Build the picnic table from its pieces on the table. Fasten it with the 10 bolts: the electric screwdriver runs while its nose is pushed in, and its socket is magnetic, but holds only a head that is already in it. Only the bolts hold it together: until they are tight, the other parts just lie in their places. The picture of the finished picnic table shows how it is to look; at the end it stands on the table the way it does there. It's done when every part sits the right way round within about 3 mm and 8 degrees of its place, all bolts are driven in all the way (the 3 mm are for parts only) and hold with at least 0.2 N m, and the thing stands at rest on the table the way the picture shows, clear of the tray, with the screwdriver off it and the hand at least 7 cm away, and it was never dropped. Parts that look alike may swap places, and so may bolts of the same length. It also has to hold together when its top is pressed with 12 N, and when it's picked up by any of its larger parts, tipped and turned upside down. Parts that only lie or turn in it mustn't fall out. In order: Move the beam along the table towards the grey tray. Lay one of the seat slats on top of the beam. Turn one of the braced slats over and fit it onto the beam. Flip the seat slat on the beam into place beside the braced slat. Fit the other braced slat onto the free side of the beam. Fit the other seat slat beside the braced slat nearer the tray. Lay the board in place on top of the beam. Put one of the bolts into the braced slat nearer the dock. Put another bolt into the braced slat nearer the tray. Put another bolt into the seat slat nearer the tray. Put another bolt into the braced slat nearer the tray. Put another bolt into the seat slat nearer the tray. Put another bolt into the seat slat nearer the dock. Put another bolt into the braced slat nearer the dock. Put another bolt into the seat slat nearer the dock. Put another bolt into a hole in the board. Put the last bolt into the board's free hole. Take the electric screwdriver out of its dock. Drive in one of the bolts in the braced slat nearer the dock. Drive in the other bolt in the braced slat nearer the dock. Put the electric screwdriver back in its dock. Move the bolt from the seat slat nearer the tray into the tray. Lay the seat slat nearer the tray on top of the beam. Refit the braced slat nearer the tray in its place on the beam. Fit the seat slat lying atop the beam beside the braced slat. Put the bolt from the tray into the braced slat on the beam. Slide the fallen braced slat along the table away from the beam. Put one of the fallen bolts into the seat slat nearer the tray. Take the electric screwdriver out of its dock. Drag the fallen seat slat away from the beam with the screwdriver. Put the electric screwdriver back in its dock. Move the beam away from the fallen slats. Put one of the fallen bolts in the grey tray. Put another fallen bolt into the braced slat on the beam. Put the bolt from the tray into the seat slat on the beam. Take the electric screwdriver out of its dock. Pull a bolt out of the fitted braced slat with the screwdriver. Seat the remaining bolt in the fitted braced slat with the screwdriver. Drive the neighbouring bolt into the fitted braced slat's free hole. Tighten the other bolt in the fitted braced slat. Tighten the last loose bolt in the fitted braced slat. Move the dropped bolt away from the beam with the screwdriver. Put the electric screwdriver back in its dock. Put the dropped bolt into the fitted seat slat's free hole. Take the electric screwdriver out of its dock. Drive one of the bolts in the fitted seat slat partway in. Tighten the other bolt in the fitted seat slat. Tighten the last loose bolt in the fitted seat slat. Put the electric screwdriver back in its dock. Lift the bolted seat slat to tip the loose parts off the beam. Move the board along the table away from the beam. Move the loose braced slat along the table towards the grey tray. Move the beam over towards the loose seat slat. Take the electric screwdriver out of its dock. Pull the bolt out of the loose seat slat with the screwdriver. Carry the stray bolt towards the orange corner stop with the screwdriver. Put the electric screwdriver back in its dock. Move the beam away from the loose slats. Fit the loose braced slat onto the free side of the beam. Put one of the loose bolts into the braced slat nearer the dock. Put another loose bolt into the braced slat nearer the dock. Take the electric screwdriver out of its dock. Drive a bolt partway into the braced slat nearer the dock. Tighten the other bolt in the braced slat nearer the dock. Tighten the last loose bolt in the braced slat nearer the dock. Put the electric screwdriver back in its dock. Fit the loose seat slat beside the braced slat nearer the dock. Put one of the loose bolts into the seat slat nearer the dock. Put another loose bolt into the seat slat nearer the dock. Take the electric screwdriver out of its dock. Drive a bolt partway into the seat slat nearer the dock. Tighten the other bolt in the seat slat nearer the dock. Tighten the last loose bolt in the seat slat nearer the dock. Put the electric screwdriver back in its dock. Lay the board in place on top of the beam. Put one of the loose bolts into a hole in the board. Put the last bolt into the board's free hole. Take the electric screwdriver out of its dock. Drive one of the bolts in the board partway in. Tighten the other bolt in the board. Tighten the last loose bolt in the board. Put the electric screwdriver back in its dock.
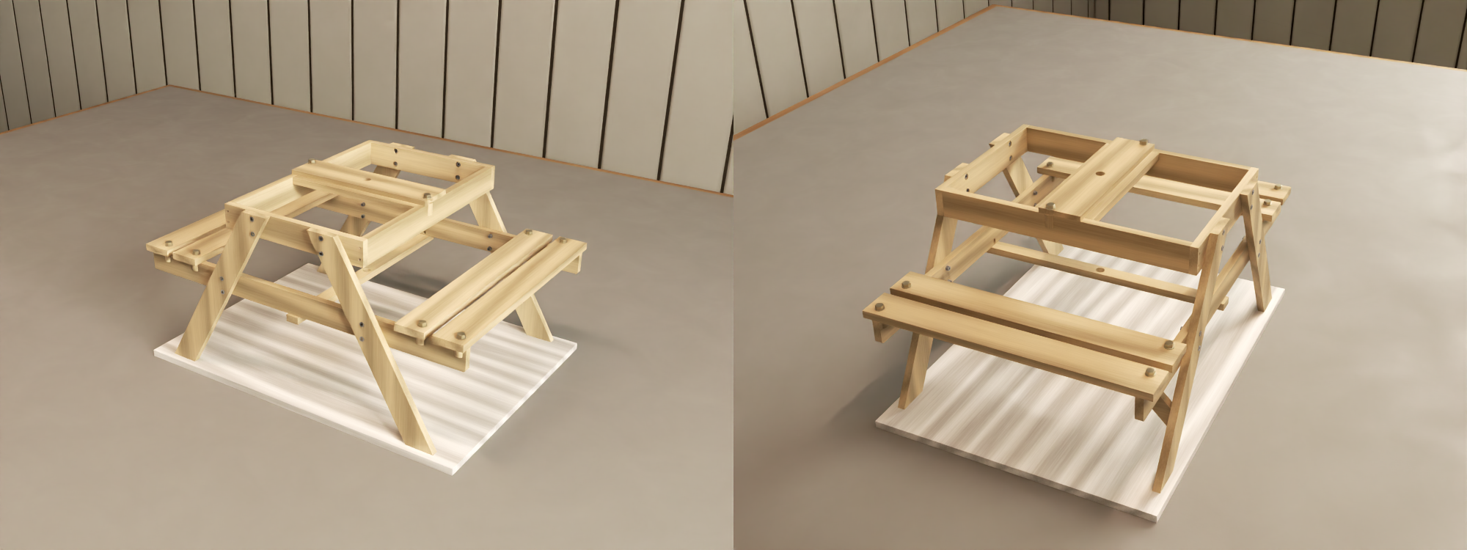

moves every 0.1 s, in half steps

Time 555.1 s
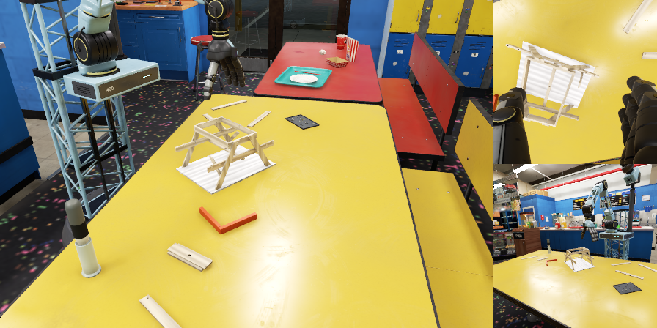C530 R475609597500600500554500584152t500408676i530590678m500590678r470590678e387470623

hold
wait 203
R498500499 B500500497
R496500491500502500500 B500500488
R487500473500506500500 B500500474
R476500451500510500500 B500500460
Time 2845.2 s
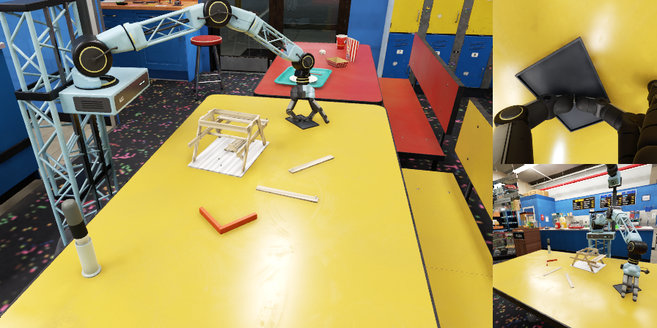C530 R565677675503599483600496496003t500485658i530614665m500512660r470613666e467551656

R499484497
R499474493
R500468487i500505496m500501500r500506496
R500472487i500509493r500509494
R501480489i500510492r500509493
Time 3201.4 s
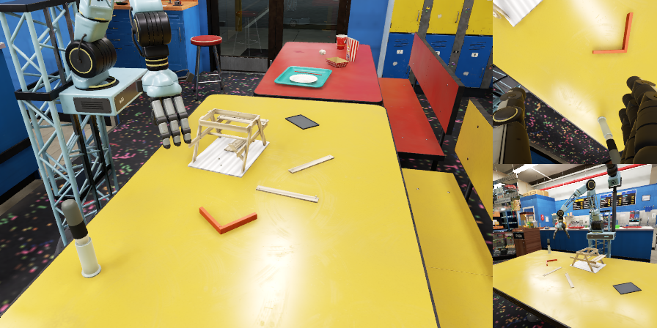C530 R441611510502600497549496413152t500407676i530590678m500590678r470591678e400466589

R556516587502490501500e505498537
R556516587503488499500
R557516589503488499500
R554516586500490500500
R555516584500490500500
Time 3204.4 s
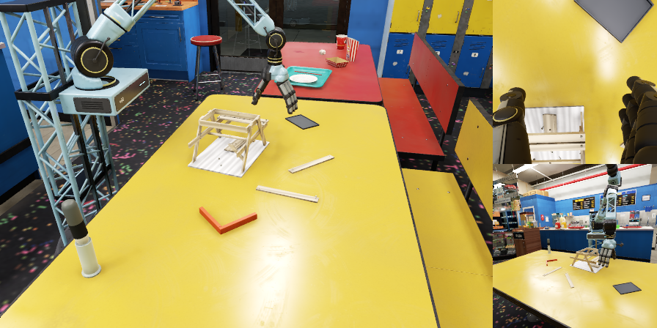C530 R529646649500600499588500453152t500407676i530590678m500590678r470591678e441499648

R553542578501490498500
R548542576501490498500
R545538569501492498500
R535528553503494499500
R522518535
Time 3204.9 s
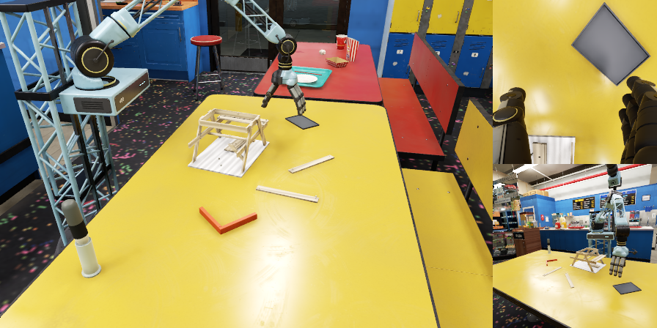C530 R541655667499600500592500460152t500407676i530590678m500590678r470591678e449515656

R512508516501498498500
hold
R500500500
hold
hold
hold
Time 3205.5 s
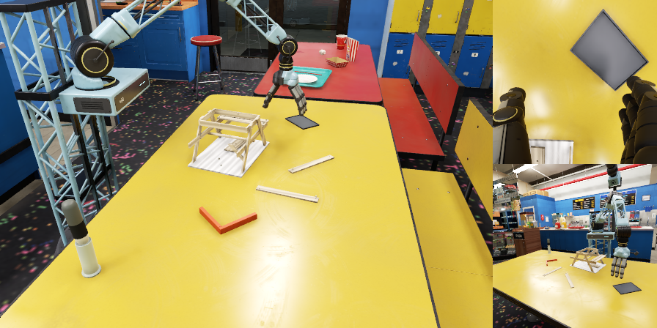C530 R542656669500600500592500461152t500407676i530590678m500590678r470591678e450517657

hold
hold
hold
hold
hold
hold
hold
hold
hold
hold
hold
hold
hold
hold
R500500500
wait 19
Rt500501500i500499500m500498500r500499500
R500496500t500505500i500496500m500495500r500495500
R498490499t500508500i500492500m500492500r500492500
R496482498496504503500t500510499i500490500m500490500r500490500
R491478495493508505500t500510499i500490500m500490500r500490500e488500523
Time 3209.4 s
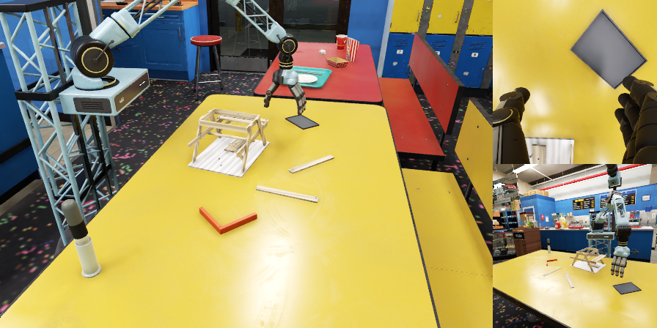C530 R541654668500600499591500459142t500416677i530582679m500581678r470582678e449516657

R484480496486512509500t500508499i500490500m500490500r500490500
R477482492480516512500t500507500i500490500m500490500r500490500
R473484490473520513500t500506500i500490500m500489500r500489500
R470490488470522513500t500507500i500489500m500489500r500489500
R468496487467524512500t500507500i500489500m500489500r500489500
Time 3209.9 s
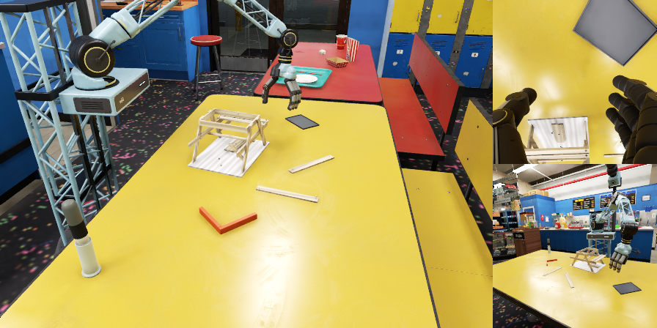C530 R535649666488597481584499445115t500427676i530566679m500565678r470566678e446520668

R469498486466524509500t500508500i500489500m500489500r500489500
R469498486465522506500t500508500i500489500m500488500r500489500
R469498486464520503500t500509500i500489500m500488500r500489500
R471500487463520501500t500510500i500489500m500488500r500488500
R470500488462518500500t500510500i500489500m500488500r500488500
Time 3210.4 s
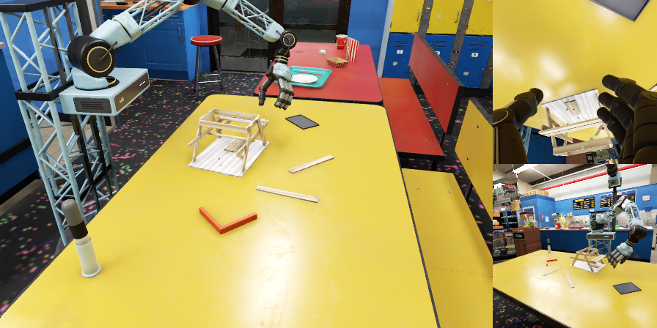C530 R527648662479588458572485432090t500436676i530551678m500549678r470551678e442531682

R470500488461518497500t500511500i500488500m500488500r500488500
R472500489462516495500t500510500i500488500m500488500r500488500
R472502489464514492500t500510500i500488500m500488500r500488500
R473504488463514489500t500510500i500488500m500488500r500488500
R471504487461512488500t500511500i500488500m500489500r500489500
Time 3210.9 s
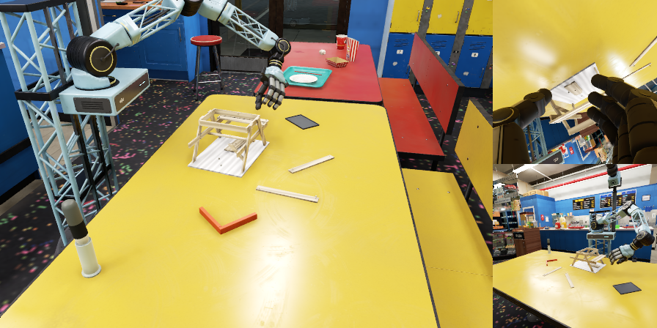C530 R519648658474569433557455432055t500452676i530532679m500530678r470531678e436543695

R471506487462512486500t500512500i500494500m500495500r500494500
R473506488463510485500t500512500i500494500m500496500r500495500
R473506490464508483500t500512500
R473506490464506483500t500513500
R473506490463506480500t500503499i500498499m500498499r500498499
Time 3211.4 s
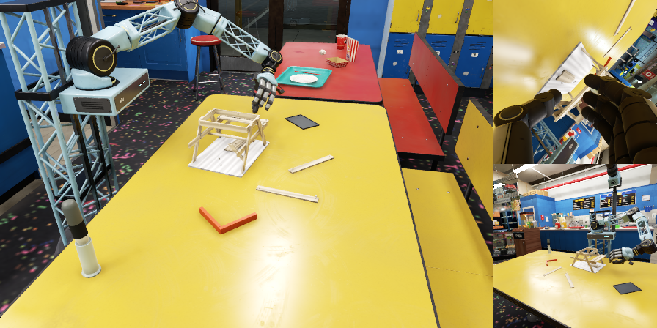C530 R512649655476549416544429445033t500466677i530523679m500523678r470523678e428558707

R473508490464504478500t500509497i500495498m500495498r500495498
R473508490467502478500t500514494i500492497m500492497r500491497
R473508490467502478500t500515495i500493498m500493498
R474510489468500476500t500509497e458578532
R474512489468498476500t500495503i500506502m500506502r500506502
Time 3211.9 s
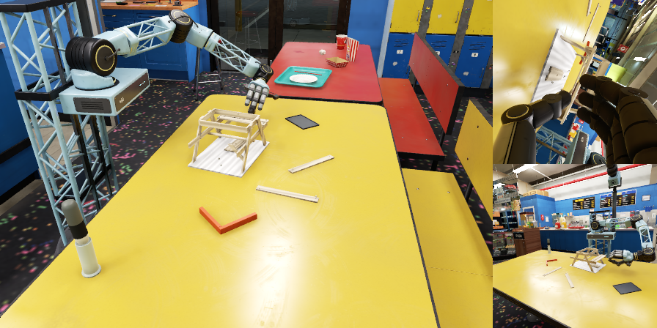C530 R505651651481523405522406473009t500483671i530515676m500515676r470515676e417576716

R473510490469498474500t500492504
R476510485470498475500r500507502
R478510481473498479500t500496502m500503501
R482508479481498485500
R488504476488498489500i500501500
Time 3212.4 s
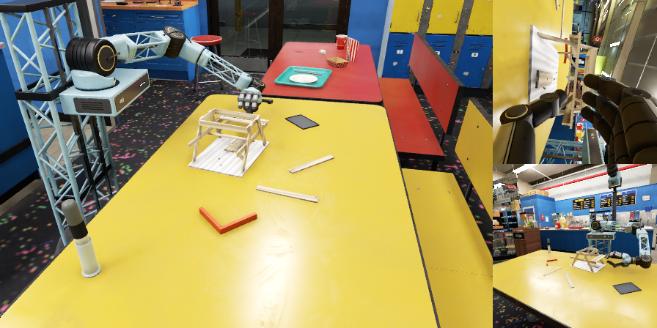C530 R499653648485503401503400496023t500476675i530522678m500522678r470522678e408594721

R493500478494498494500
R496500482
hold
R500500496500500500500
hold
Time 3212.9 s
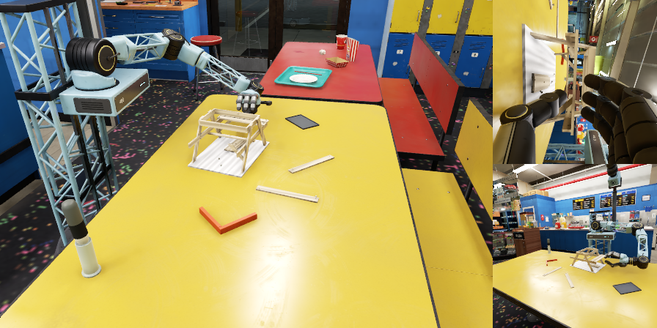C530 R498653643487500401500400500024t500475676i530522678m500522678r470522678e406596721

hold
hold
hold
hold
hold
hold
hold
hold
hold
hold
R500500500
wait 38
R498498492500498500500
R494498481500496500500
R491500470500494500500
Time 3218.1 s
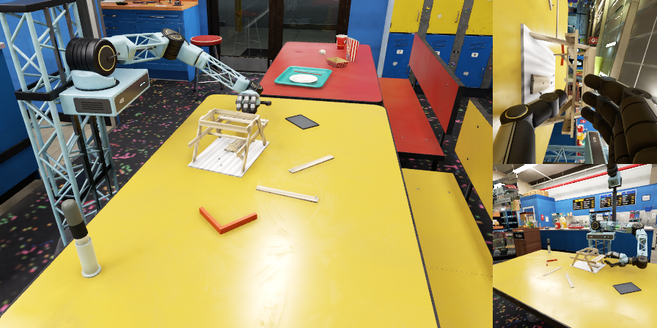C530 R497653641488500401500400500024t500475676i530523678m500522678r470522678e405595721

R491500466500492500500
R491500466
R494500469
R496500473
R497498476
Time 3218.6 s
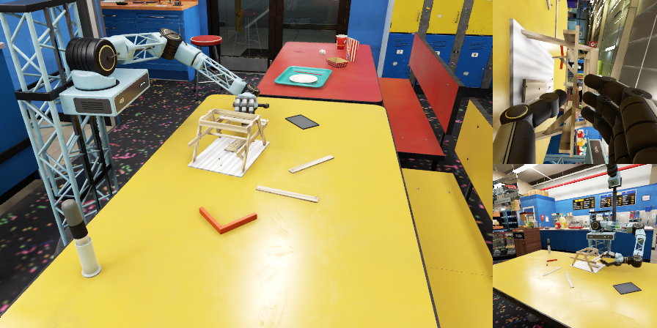C530 R495653633491499400500400501024t500475676i530523678m500522678r470522678e403595723

R497498480
R499500486
R499500493
hold
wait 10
R501502498m500499500
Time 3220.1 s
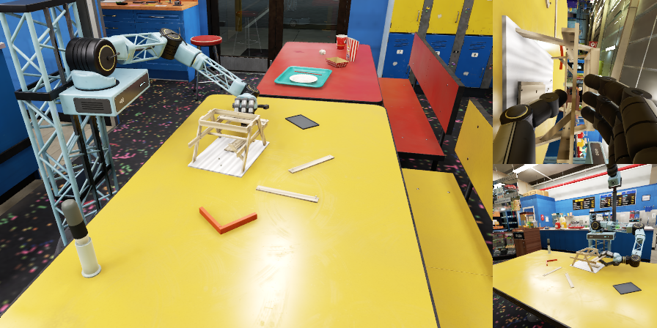C530 R495653630491500400500400500024t500475676i530523678m500522678r470522678e403595722

Rt500504500i500496500m500496500r500497500
Rt500505500i500495500m500495500r500496500
Rm500495500r500496500
R500500500t500505500i500495500m500495500r500496500
Rt500505500i500495500m500495500r500496500
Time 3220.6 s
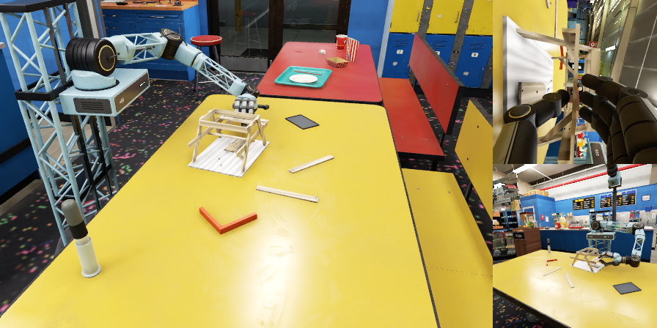C530 R495653630491500400500400500013t500480676i530518678m500517678r470518678e403596722

Rt500505500i500495500m500495500r500496500
Rt500505500i500495500m500495500r500496500
Rt500505500i500495500m500495500r500496500
Rt500505500i500495500m500495500r500496500
Rt500499500i500499500m500500499r500496500
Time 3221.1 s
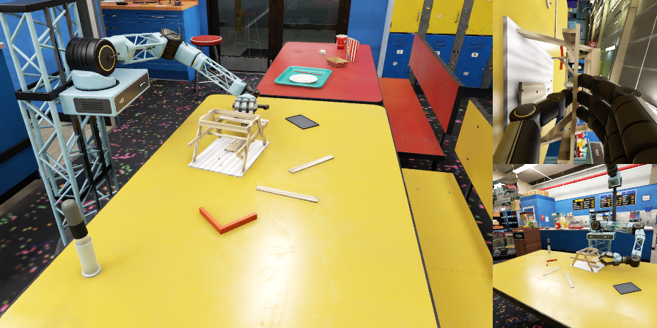C530 R495653630491500400499400500002t500486676i530511679m500511679r470512678e403596722

Ri500500499m500500499r500495500
Rt500504499i500497499m500497499r500499500
R500500500t500509497i500495499m500494499r500498499
Rt500513495i500493498m500493498r500497498
Rm500493497r500495497
Ri500493497m500493497
hold
hold
hold
hold
hold
hold
hold
hold
hold
hold
hold
hold
hold
hold
hold
hold
Rm500493498
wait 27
R500500500502500501500
R501496498
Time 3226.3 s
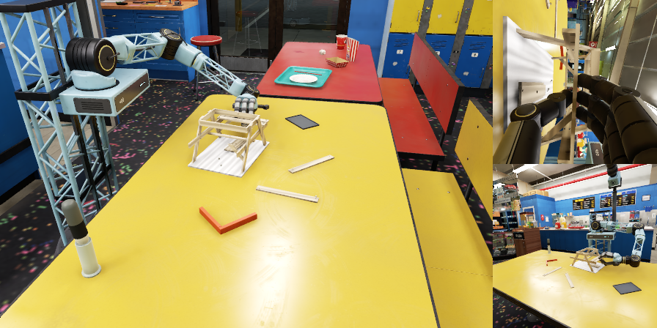C530 R495653630491500400500400500001t500486676i530511678m500511679r470511678e403595722

R499494497503500499500
R499488497503500499500
R497484496505500498500
R497482494505500498500r500496499
R497480494506500497500
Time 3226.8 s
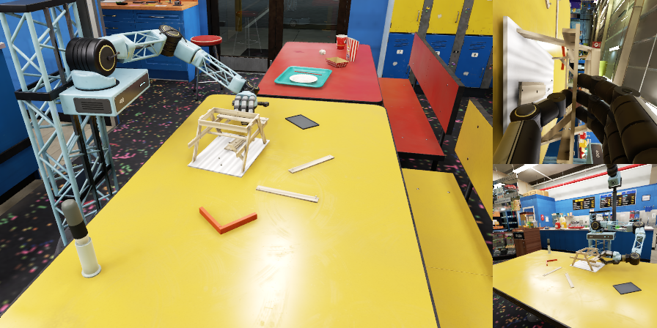C530 R495650629491503400499400497001t500486676i530510678m500510679r470511677e403591723

R495478493508500498500
R496474491508500498500
R496474491509500496500
R497474489509500496500
R495474488508500498500
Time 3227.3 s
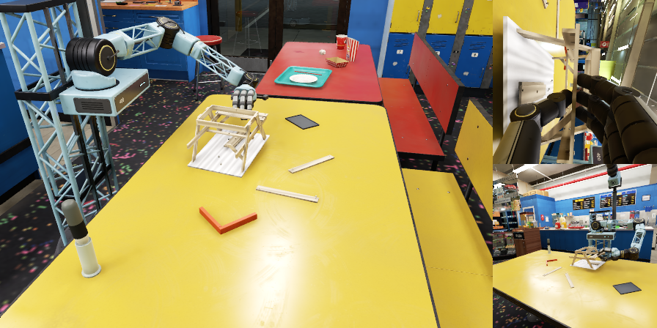C530 R494644626492511401495401489001t500486676i530510678m500510679r470511678e401582724

R493476487508500498500
R495478488509500496500
R495476488509500496500
R495476488508500498500
R494476486508500498500
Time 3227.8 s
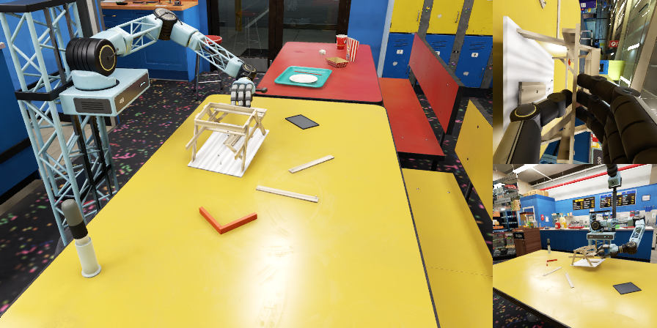C530 R493639624492519402492402482001t500486676i530510678m500510679r470511678e400572724

R496476486509500496500
R494476486509500496500
R494478486508500498500
R492478485508500498500
R492476485509500496500
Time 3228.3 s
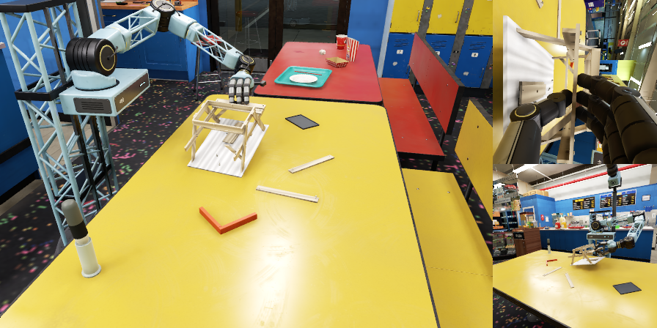C530 R491633620493527404489404474001t500486676i530510678m500510679r470511678e399562723

R492476485509500496500
R496480486506500497500
R495484488505500498500
R496486491505500498500
R496488491505500498500
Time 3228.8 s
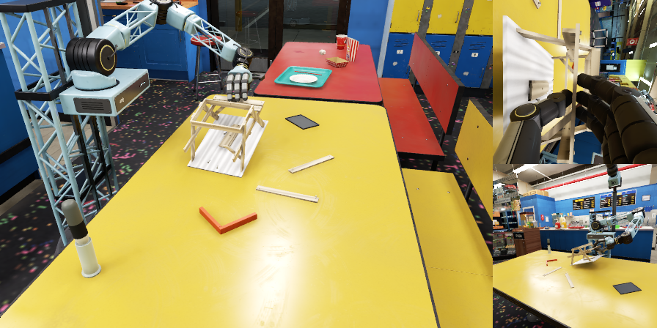C530 R490628617494534406486407467001t500486676i530510678m500510679r470511678e398554722

R498492492i500494498
R498494495501500498500
hold
R499498497
hold
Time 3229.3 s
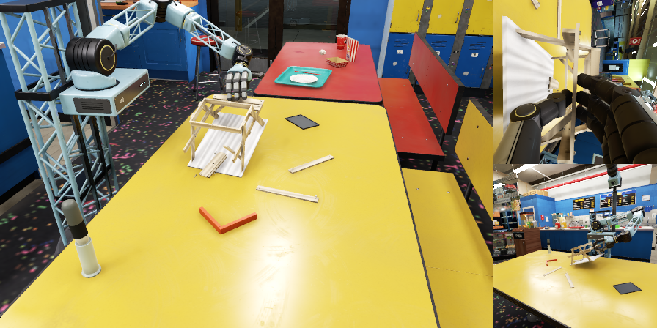C530 R489626616494535407485407466001t500486676i530510678m500510679r470511678e397552721

hold
hold
hold
hold
hold
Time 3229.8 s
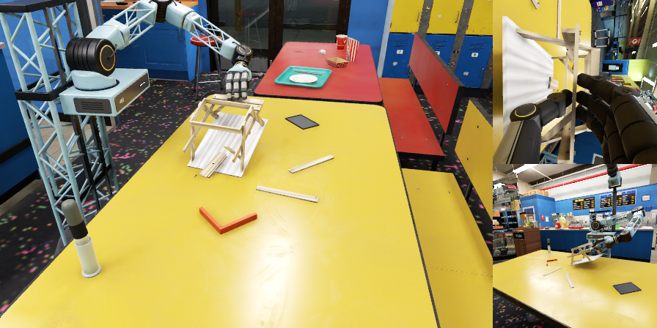C530 R489626616494535407485407466001t500486676i530510678m500510679r470511678e397552721

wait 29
Rm500493497
hold
hold
hold
hold
hold
hold
R502500501
R503500504
R504498509
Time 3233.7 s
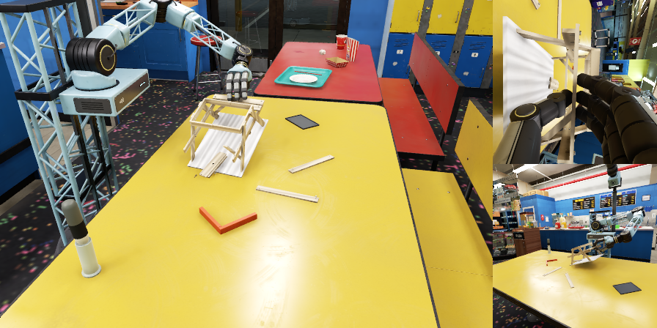C530 R490627616494535407485407466001t500486676i530510678m500510679r470511678e398552721

R506498514
R508498520
R508498523
R508498523
R508500523
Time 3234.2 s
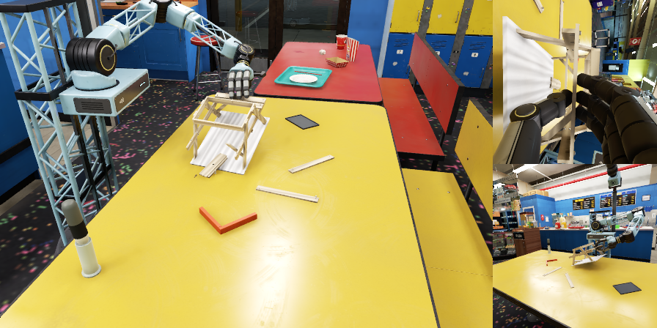C530 R492626621494535407485407466001t500486676i530510678m500510679r470511678e397553722

R508500523
R510500524
R508498523r500496498
R509498521
R511498522t500512495i500495498
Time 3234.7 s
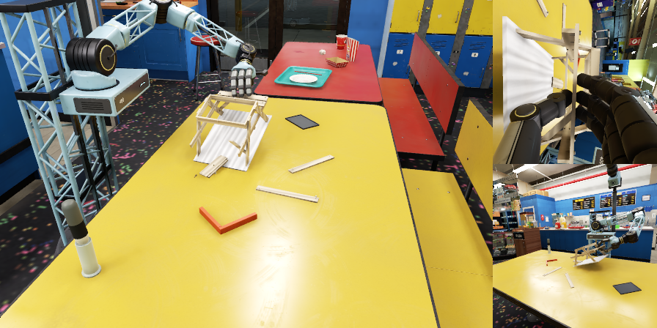C530 R494627627494535407485407466001t500486676i530510678m500510679r470511678e397554722

R509498521
R510498524
R510498524
R508498523
R509500521
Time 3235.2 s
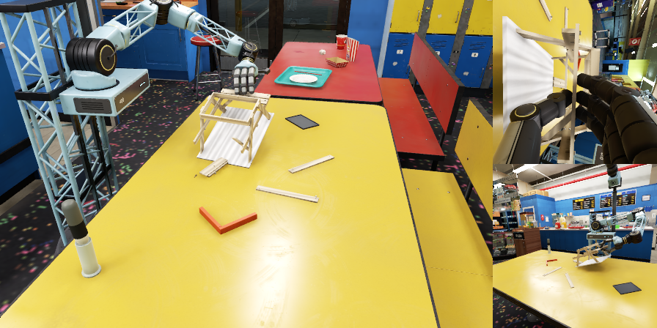C530 R497626633494535407485407466001t500486676i530510678m500510679r470511678e398555722

R509500521
R509502521499500502500
R509504521
R509504521
R508504520497500501500
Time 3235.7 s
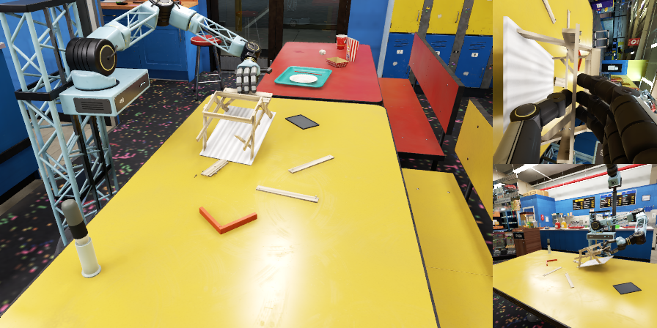C530 R499627639494535406486407467001t500486676i530510678m500510679r470511677e399557722

R508506518
R508506518497500501500
R507506517496500503500
R507508517496500503500
R507510517495500502500
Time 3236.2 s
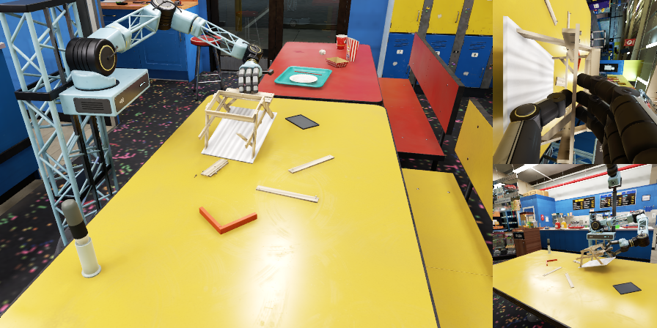C530 R501630644493531405487406470001t500486676i530510678m500510679r470511677e401561722

R507514517495498502500
R505518516494500503500
R508518515493500505500
R509520514491500504500
R506522514491500504500
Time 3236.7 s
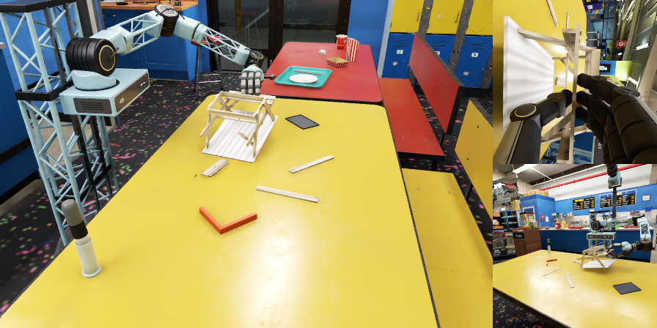C530 R503634648493525403490403476001t500486676i530510678m500510679r470510677e403570723

R506524514491500504500i500494498r500497499
R507526513491500504500
R507526513489500503500
R507526513489500503500
R505526512491500504500
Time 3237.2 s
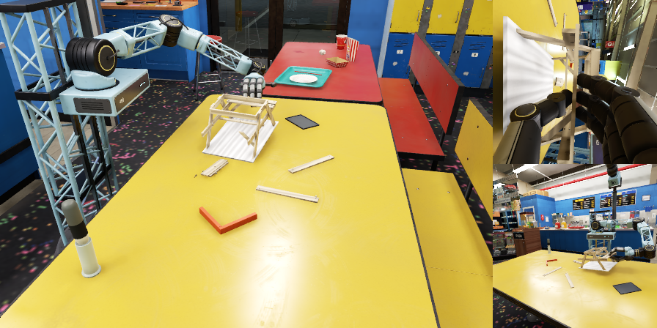C530 R505641652492516402493401485001t500486676i530510679m500510679r470511677e406581722

R503526511491500504500
R502524508491500504500
R503522506493500505500
R503518506494500503500
R503514504495500502500
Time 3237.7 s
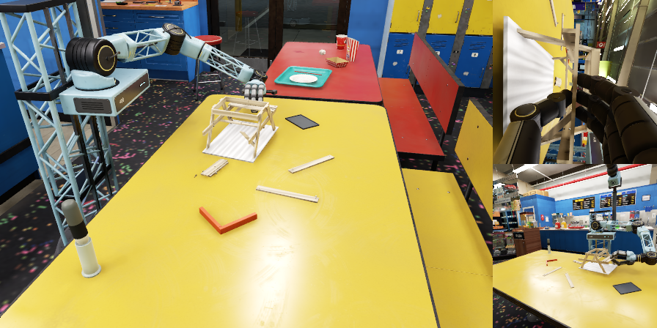C530 R506647655491507401497400493001t500486676i530510679m500510679r470511677e409590721

R503510504
R502504501499500502500
R500500500
hold
hold
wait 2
